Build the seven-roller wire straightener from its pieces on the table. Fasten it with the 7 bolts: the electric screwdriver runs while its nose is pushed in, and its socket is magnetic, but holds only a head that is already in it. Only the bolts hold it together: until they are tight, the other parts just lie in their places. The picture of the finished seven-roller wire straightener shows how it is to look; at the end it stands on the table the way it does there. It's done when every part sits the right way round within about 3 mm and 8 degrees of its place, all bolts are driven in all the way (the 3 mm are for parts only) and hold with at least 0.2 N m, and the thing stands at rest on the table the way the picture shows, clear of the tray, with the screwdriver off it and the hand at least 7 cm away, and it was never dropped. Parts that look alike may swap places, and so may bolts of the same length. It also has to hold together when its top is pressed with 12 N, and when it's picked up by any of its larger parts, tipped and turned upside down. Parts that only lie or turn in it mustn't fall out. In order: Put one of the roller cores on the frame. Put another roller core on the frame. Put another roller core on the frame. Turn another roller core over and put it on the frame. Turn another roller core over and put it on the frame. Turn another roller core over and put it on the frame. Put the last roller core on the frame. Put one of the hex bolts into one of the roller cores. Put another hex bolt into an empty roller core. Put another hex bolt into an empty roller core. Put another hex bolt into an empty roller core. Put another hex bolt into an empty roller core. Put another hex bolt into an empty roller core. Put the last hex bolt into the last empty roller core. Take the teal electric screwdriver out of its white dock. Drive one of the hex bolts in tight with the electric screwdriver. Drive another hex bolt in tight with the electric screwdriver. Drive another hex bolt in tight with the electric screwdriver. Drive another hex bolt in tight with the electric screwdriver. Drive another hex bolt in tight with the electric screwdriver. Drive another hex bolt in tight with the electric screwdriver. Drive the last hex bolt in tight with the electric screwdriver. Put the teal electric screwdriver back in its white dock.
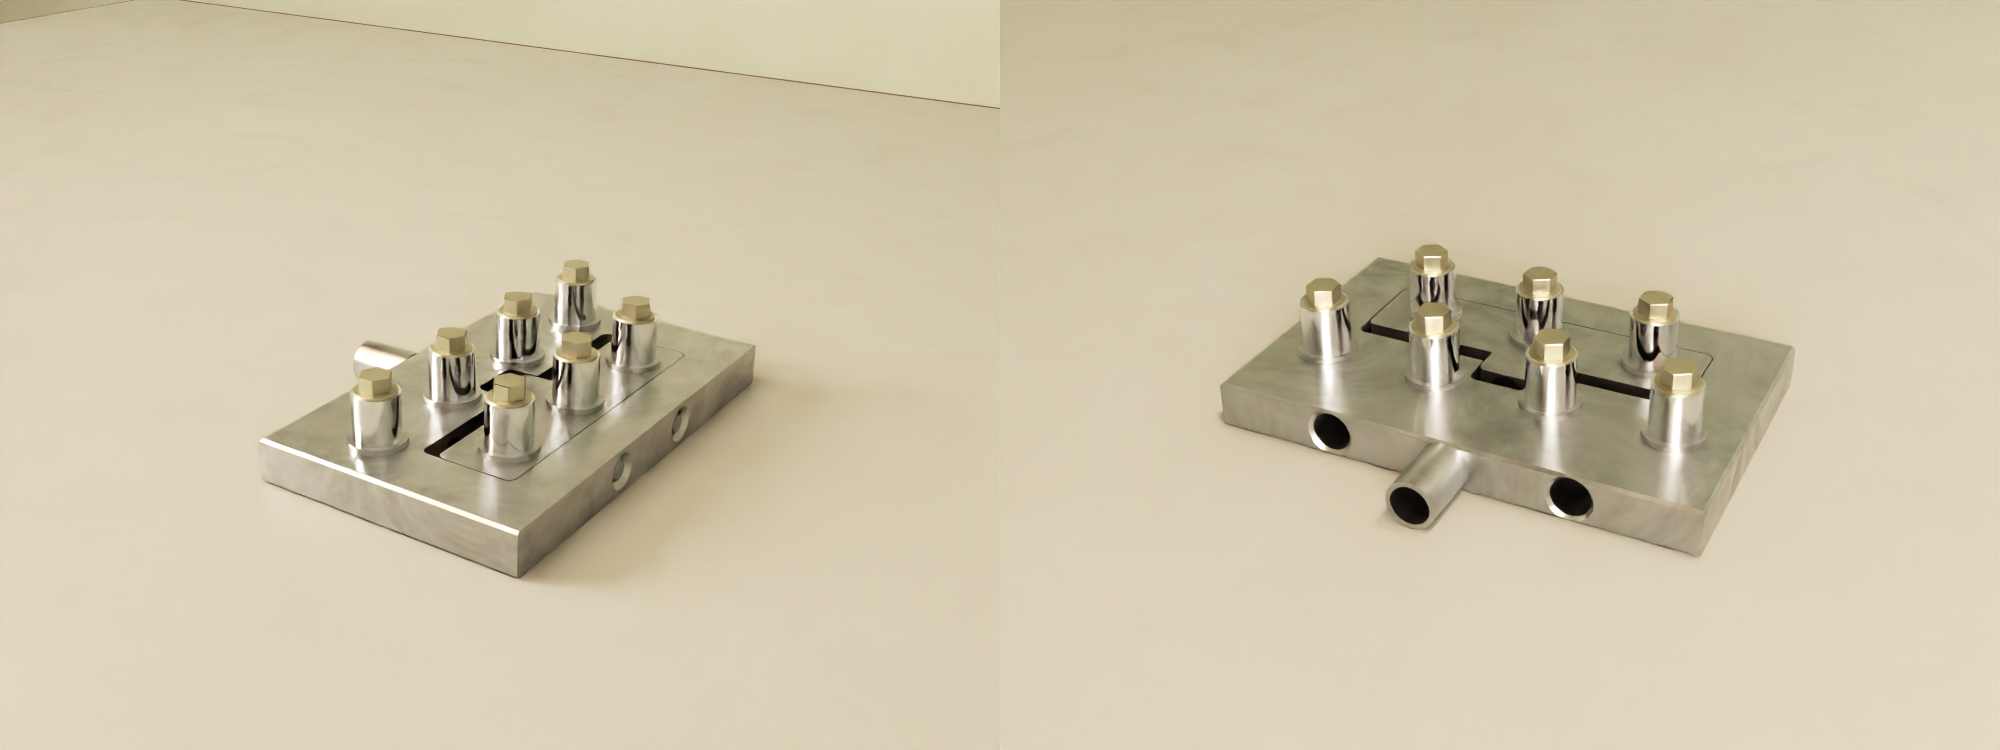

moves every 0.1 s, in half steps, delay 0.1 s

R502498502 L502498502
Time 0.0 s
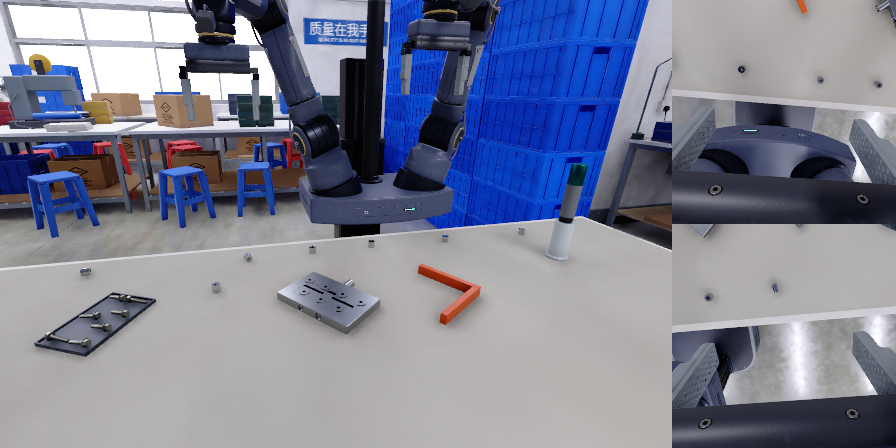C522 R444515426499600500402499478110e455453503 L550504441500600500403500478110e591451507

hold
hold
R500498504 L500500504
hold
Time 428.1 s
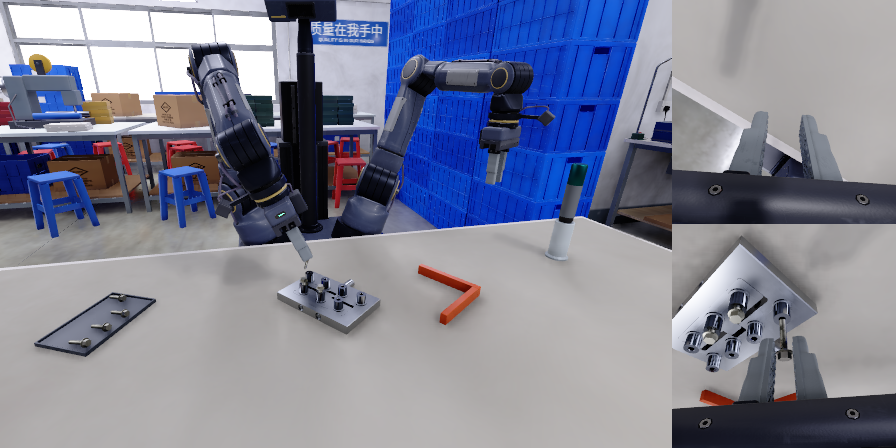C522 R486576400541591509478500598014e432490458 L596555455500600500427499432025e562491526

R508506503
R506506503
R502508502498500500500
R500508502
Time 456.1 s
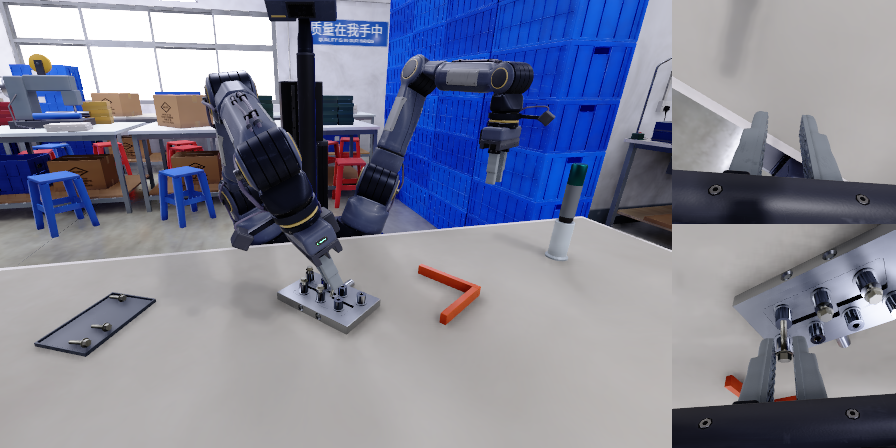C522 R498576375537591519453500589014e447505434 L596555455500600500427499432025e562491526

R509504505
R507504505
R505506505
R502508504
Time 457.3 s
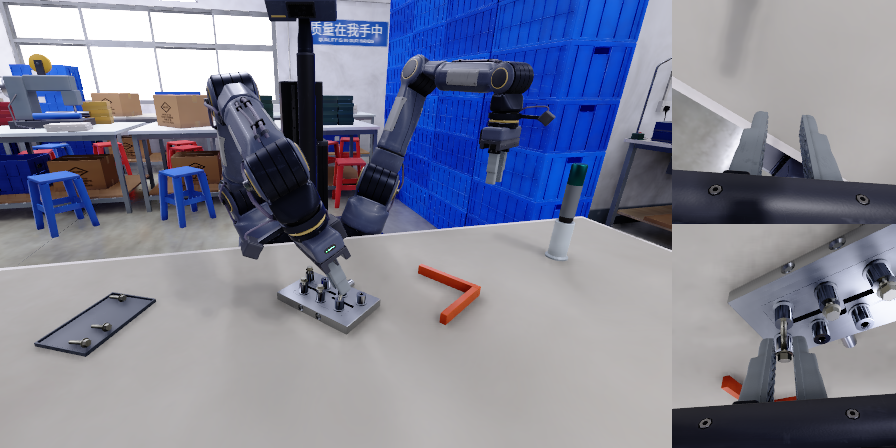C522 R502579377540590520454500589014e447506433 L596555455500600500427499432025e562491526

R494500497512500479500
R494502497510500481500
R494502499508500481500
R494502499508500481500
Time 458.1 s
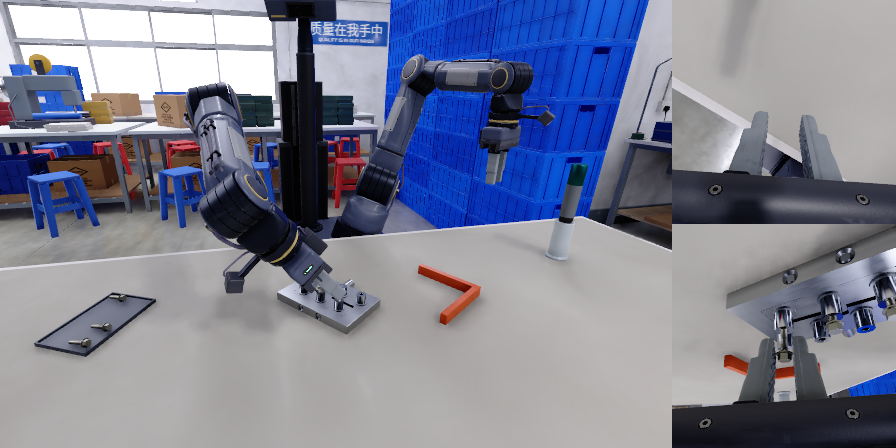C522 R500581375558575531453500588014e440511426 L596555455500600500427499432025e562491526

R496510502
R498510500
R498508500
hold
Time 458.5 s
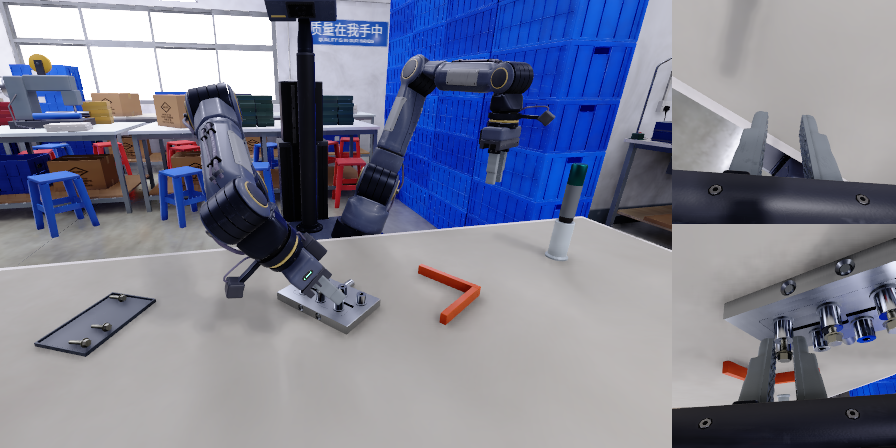C522 R500583376558575531453500588014e440511425 L596555455500600500427499432025e562491526

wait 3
R500498502
R500498502500500500514
R498498502500500500506
R498498502
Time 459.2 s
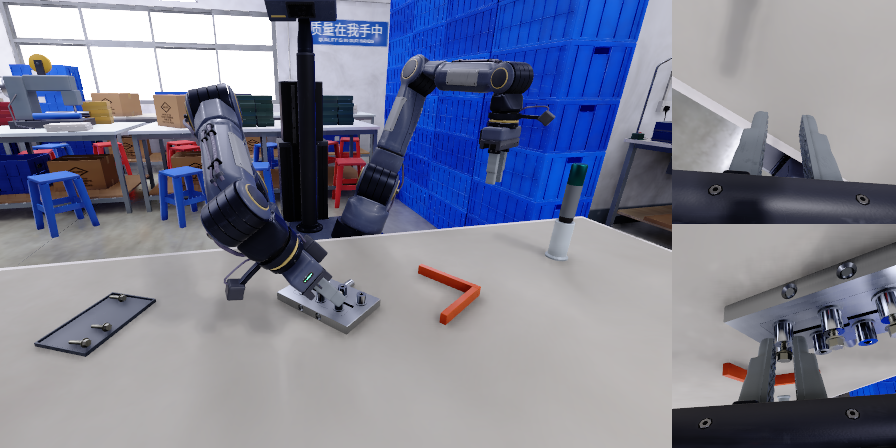C522 R500584376558575531453500589014e440511425 L596555455500600500427499432025e562491526

hold
hold
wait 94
R498490502
R498476502
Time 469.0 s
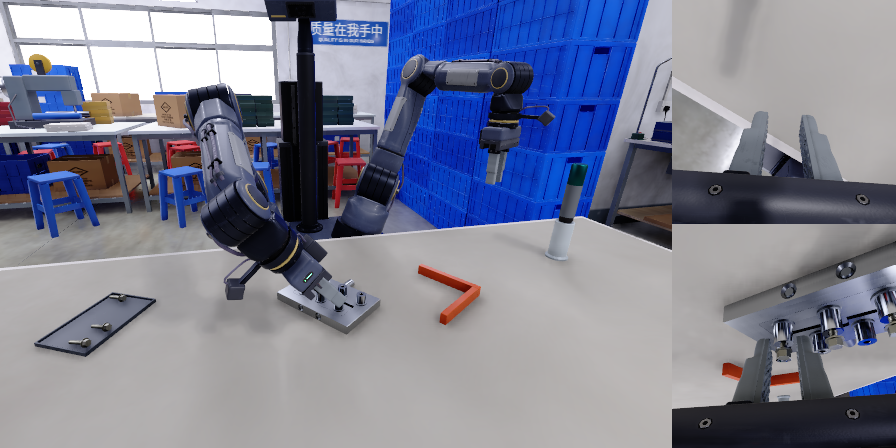C522 R500584376558576531453500588020e440511426 L596555455500600500427499432025e562491526

R494464501498502502500
R486460500496504504500
R467466496493508511500
R449482492490512519500
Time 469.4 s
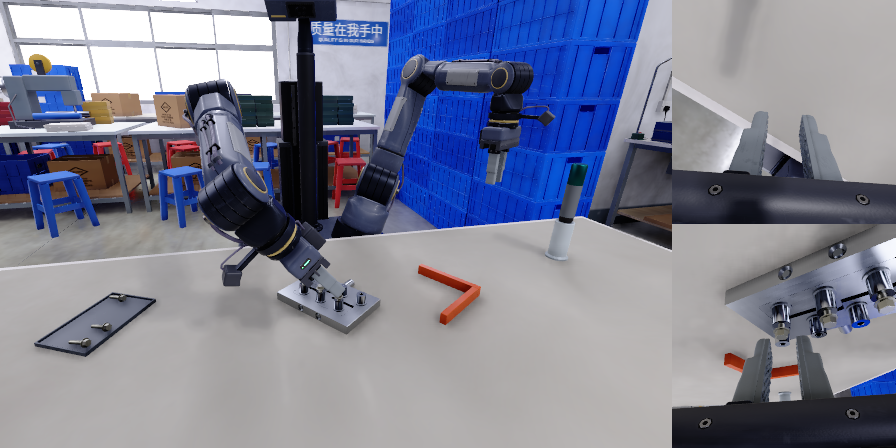C522 R498578376557577529455500589020e439509428 L596555455500600500427499432025e562491526

R426496490487518530500
R408506489486522538500
R390510487485526546500
R382512486486528550500
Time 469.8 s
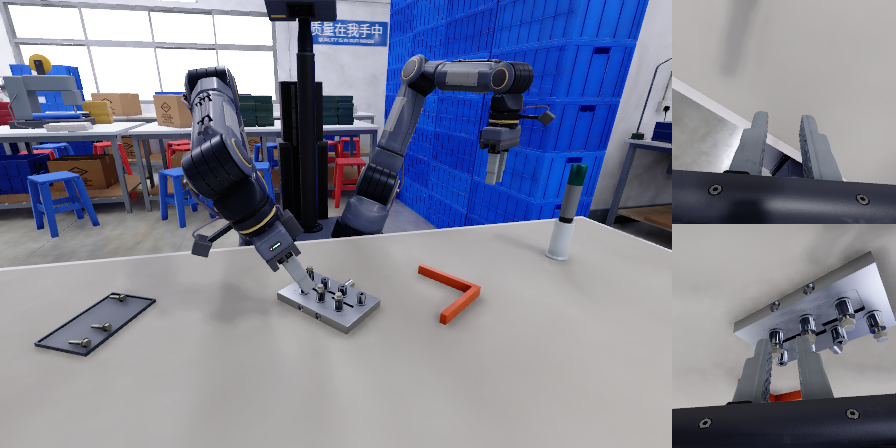C522 R484576374544589516466500594020e437502436 L596555455500600500427500432025e562491526

R375510484486528552500
R371512483488528554500
R373510483492528553500
R373510483496530555500
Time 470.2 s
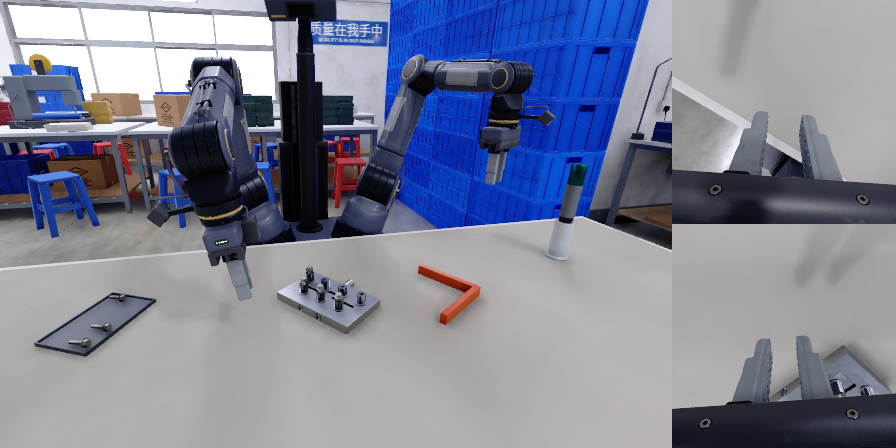C522 R460578370511599501485500599020e438497442 L596555455500600500427500432025e562491526

R371506485499530557500
R374504489500528554500
R372502493502528556500
R377504494506528554500
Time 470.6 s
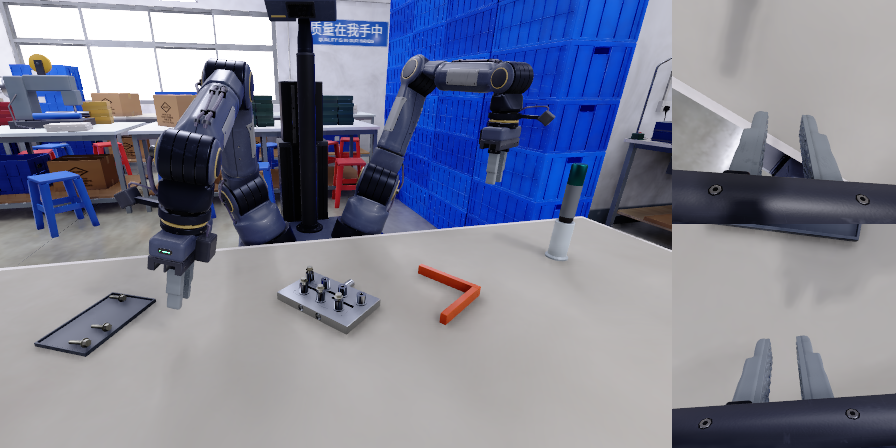C522 R434580367473596502506500600020e445500440 L596555455500600500427500432025e562491526

R391510497508526547500
R407514499509522541500
R436514499507516529500
R460510501504510518500
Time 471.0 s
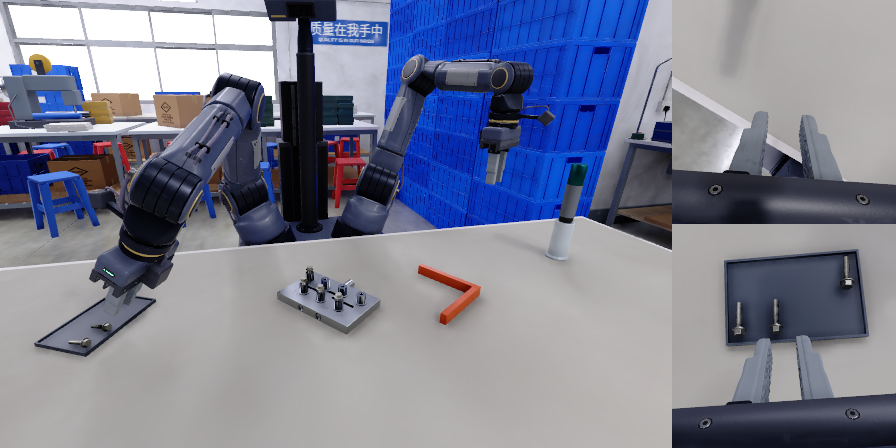C522 R411582366444582514525500597020e451508431 L596555455500600500427500432025e562491526

R478506501501504510500
hold
hold
hold
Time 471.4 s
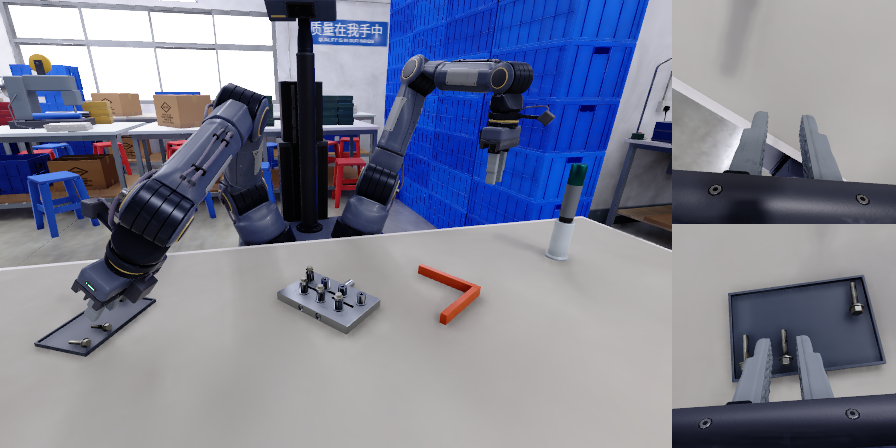C522 R406584366438576518529501596020e452512427 L596555455500600500427500432025e562491526

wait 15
R498500502500500500503
R498508502
R498520502500498500500
R498528502500498500496
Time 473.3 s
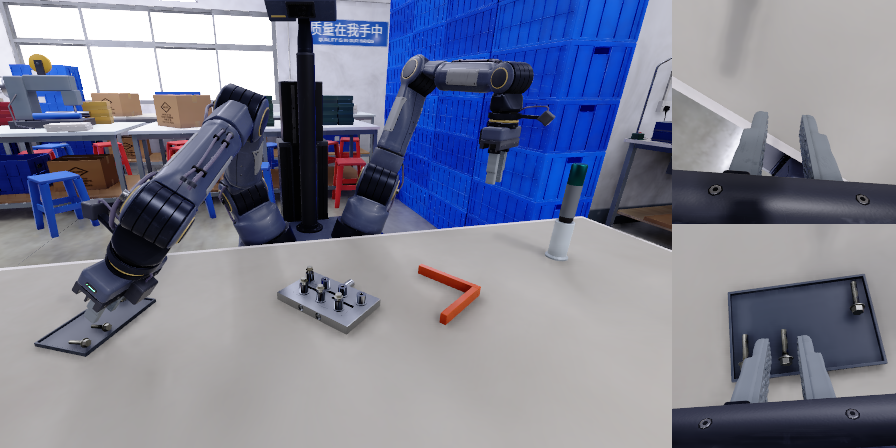C522 R406585366438576518529501596023e453512427 L596555455500600500427499432025e562491526

R498530502
R498524502
R498516502
R498506502500498498506
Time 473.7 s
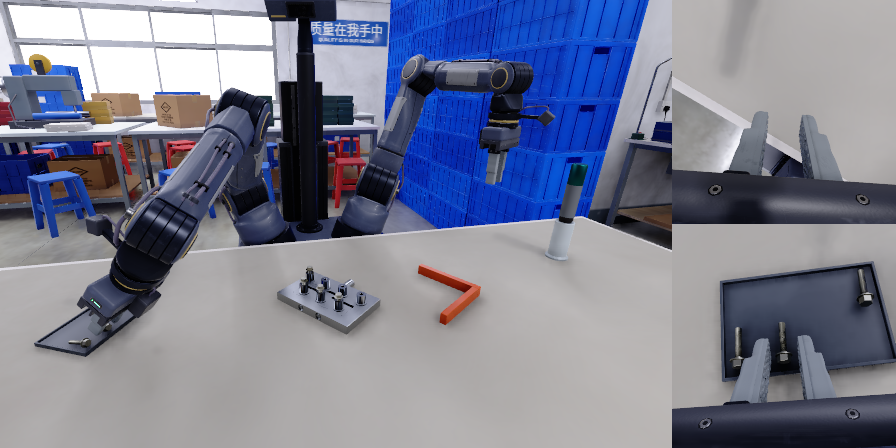C522 R406590366438576518528501596017e453514426 L596555455500600500427500432025e562491526

hold
R500500502500500500500
R500500500500500500483
hold
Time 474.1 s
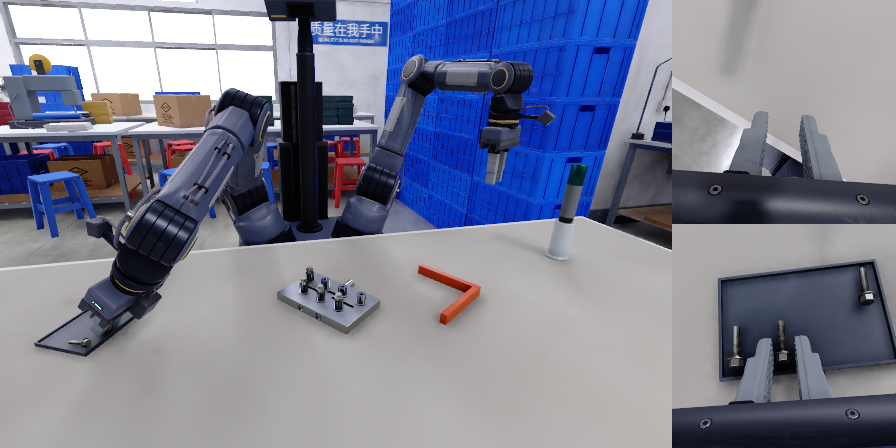C522 R406591366438576517527500596018e453514426 L596555455500600500427499432025e562491526

R498498502
hold
hold
hold
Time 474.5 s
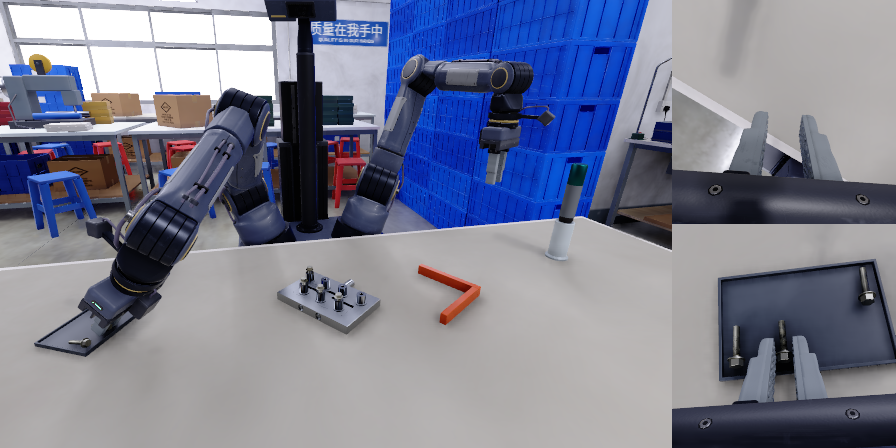C522 R406591366438577517527500596014e453514426 L596555455500600500427500432025e562491526

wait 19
R498494500
R498482500
R502470502
R511464505498500496500
R521466510497498492500
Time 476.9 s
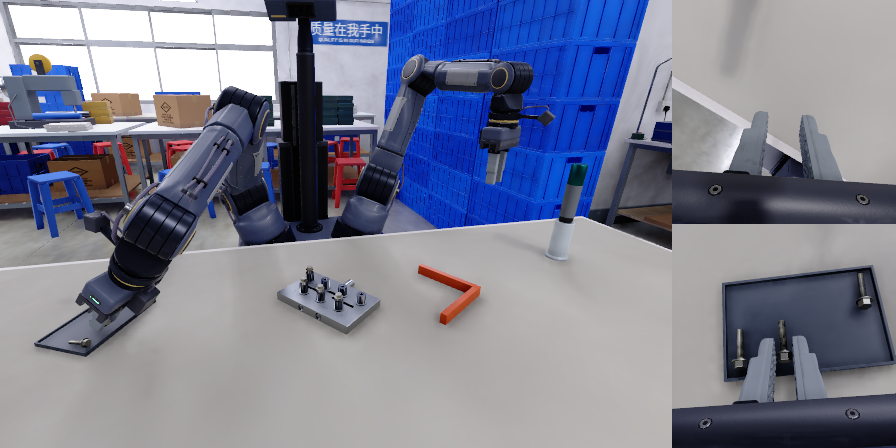C522 R406588366438577517527500596014e453513427 L596555455500600500427500432025e562491526

R536472516496498486500
R557480520495496478500
R577484525493494471500
R592486532492492465500
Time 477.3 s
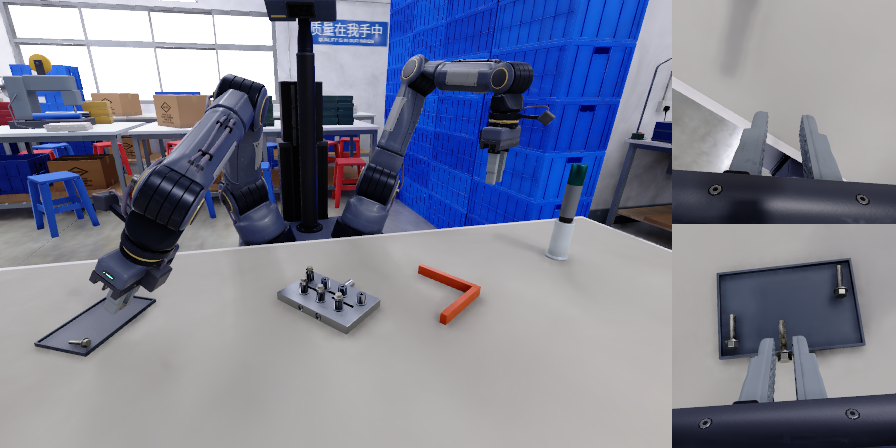C522 R413582368446583514525501597014e452506433 L596555455500600500427500432025e562491526

R603486536491492461500
R607486536491492459500
R611486535493492457500
R609484536493492457500
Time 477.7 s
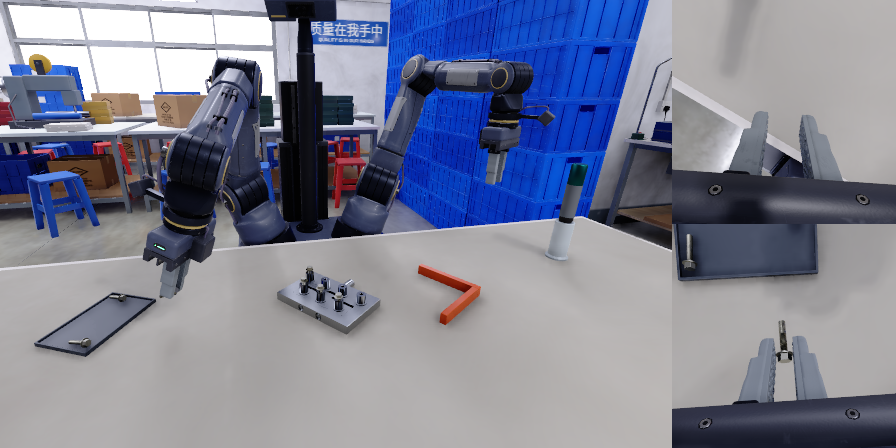C522 R434579375468595505520501598014e447497445 L596555455500600500427500432025e562491526

R609484538493492457500
R609484538495490456500
R609484538495490456500
R611484537495492456500
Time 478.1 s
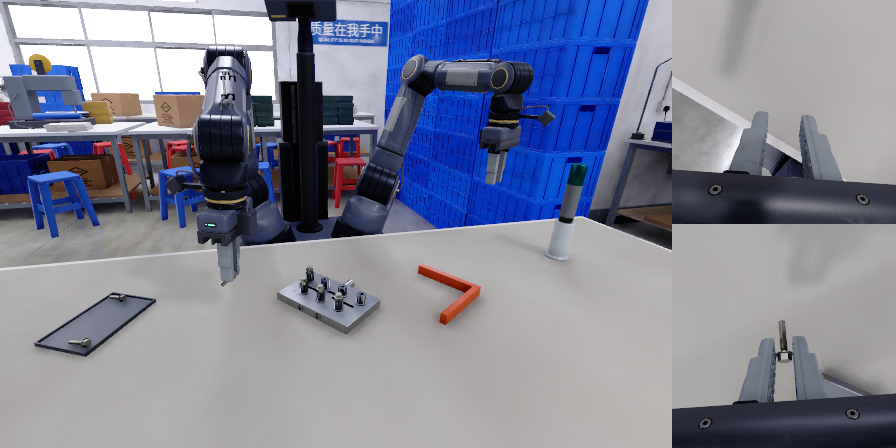C522 R457576383498600500513501599014e440491454 L596555455500600500427499432025e562491526

R611484539497492456500
R605488536497492460500
R586496530498492466500
R565502523499494472500
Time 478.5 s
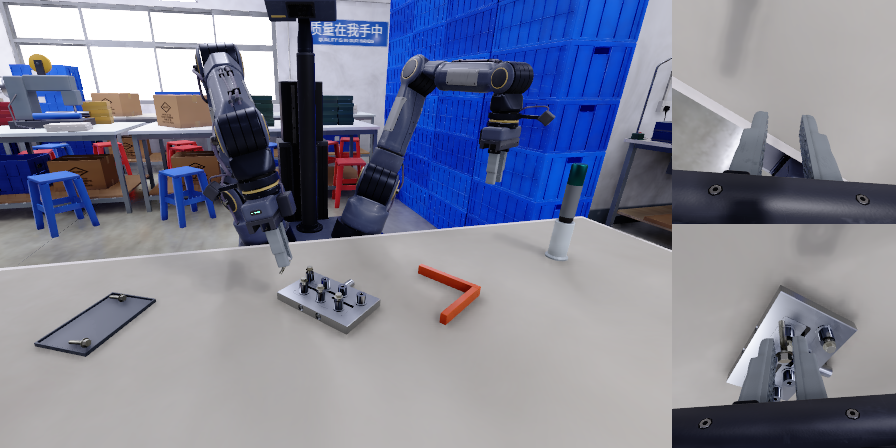C522 R479574390528596498508500600014e435489458 L596555455500600500427499432025e562491526

R540504515500496480500
R523504511499498488500
hold
hold
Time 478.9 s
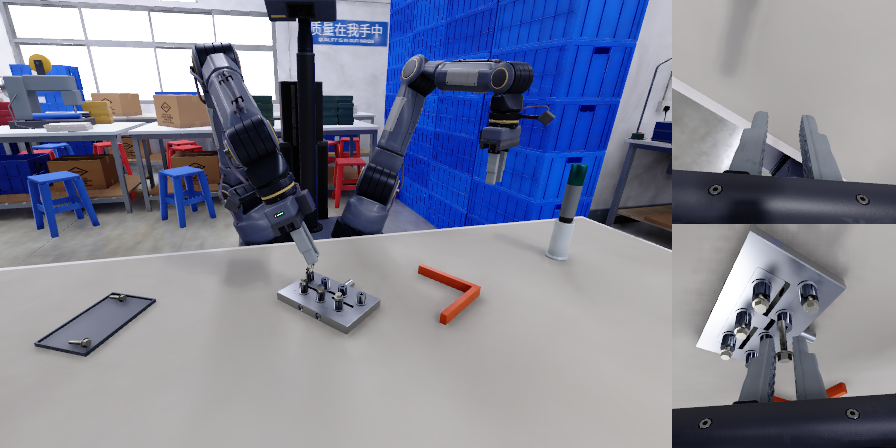C522 R490574394542591498504500600014e433489458 L596555455500600500427499432025e562491526

R498500500
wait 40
R502500502
R508500501
R510502501
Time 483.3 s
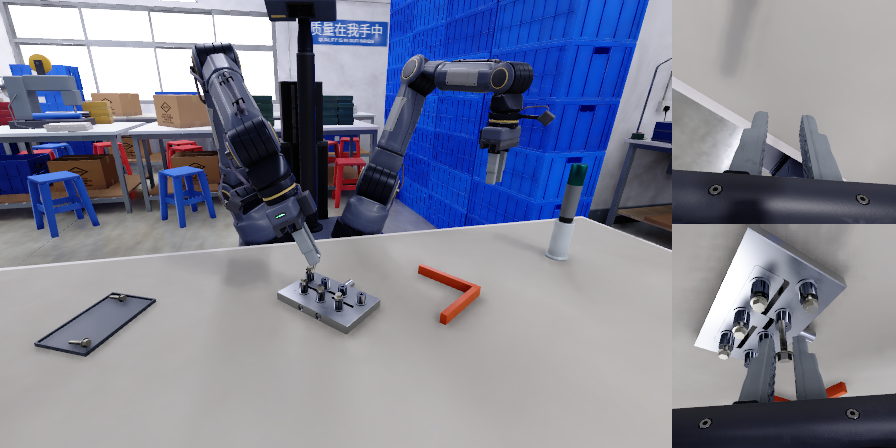C522 R490575394542591498504500600014e434489458 L596555455500600500427499432025e562491526

R510502501
R510502501
R510500501
R510502501
